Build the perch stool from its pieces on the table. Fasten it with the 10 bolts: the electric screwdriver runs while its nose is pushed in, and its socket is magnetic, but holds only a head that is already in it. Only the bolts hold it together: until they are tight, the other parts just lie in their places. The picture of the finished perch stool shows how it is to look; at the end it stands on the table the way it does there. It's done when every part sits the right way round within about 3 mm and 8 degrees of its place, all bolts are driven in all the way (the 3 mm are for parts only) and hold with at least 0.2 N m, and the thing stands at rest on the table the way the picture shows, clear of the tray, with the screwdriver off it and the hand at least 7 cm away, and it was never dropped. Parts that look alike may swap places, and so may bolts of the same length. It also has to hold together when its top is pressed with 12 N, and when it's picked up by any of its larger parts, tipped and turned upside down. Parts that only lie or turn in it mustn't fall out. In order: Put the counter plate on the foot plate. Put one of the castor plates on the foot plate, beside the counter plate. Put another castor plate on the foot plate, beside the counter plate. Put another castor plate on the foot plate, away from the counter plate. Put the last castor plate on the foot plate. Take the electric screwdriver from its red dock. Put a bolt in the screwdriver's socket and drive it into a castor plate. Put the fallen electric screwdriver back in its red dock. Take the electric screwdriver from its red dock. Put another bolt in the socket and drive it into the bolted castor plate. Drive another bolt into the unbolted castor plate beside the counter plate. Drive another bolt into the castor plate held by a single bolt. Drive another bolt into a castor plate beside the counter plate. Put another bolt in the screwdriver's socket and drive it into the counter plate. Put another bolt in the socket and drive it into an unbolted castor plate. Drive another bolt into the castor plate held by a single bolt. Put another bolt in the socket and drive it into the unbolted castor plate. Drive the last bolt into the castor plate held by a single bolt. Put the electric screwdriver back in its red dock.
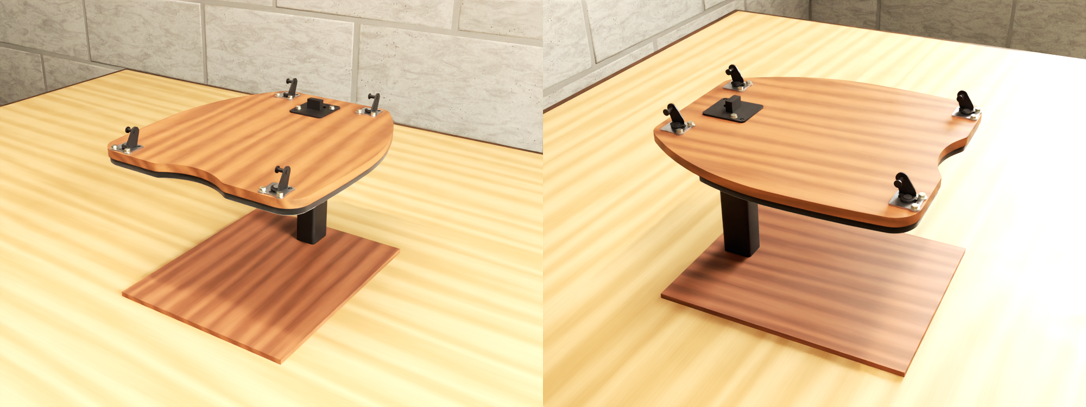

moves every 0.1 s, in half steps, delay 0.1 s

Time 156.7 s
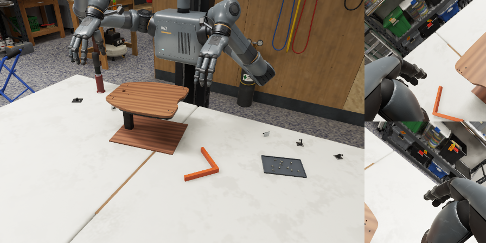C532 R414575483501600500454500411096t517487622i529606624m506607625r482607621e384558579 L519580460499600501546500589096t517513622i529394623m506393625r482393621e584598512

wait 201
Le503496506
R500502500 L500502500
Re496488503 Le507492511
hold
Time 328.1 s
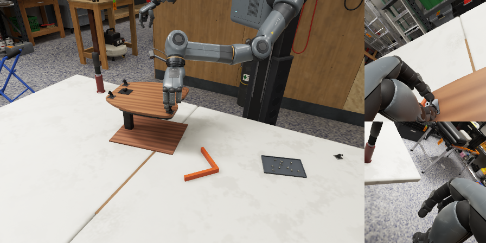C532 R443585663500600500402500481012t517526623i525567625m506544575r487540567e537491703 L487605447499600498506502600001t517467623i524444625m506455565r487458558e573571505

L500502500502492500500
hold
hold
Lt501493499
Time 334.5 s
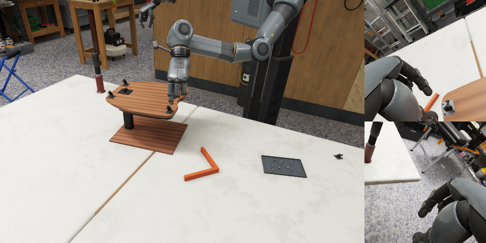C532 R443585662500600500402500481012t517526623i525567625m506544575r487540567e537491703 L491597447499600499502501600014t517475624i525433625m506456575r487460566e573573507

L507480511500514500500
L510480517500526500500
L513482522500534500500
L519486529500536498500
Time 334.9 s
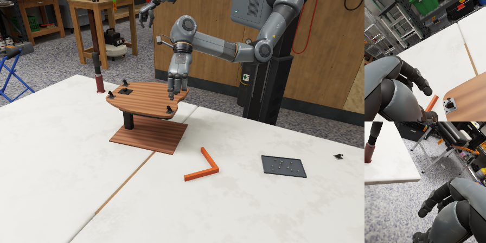C532 R443585662500600500402500481012t517526623i525567625m506544575r487540567e537491703 L493593450499600499517501599014t517475624i525433625m506456575r487460566e578576507

L520488535500534498500
L521490541502534500500
L523490543502536500500
L523490541500536500500
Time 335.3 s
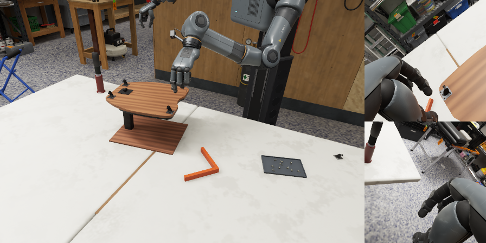C532 R443585662500600500402500481012t517526623i525567625m506544575r487540567e537491703 L497590458499600499543501590014t517475624i525433625m506456575r487460566e587582508

L523488539502536500500e541514497
L525488539502534498500
L524488537502534498500
L520490535502536500500
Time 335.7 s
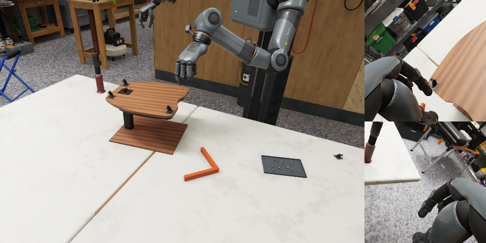C532 R443585662500600500402500481012t517526623i525567625m506544575r487540567e537491703 L502587468499600500566501575014t517475624i525433625m506456575r487460566e595585507

L518490532502536500500
L519490529502534500500
L517492526502534500500
L515494524500536498500
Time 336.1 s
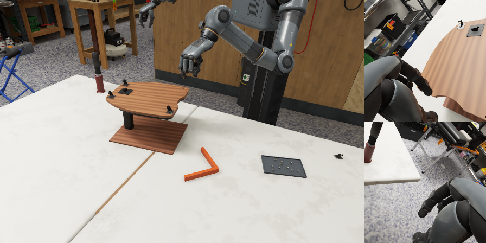C532 R443585662500600500402500481012t517526623i525567625m506544575r487540567e537491703 L506585475499600501584501554014t517475624i525433625m506456575r487460566e601586507

L511494522500536498500
L510496519502534500500
L510496517502532500500
L508496513502524500500
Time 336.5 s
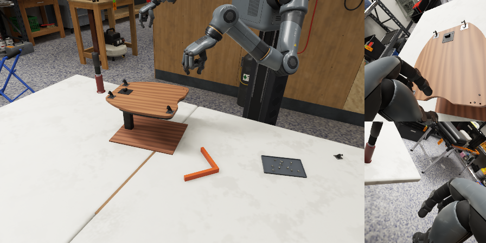C532 R443585662500600500402500481012t517526623i525567625m506544575r487540567e537491703 L509584480499600501595500530014t517475624i525433625m506456575r487460566e605586506

L507496509502516500500
hold
hold
hold
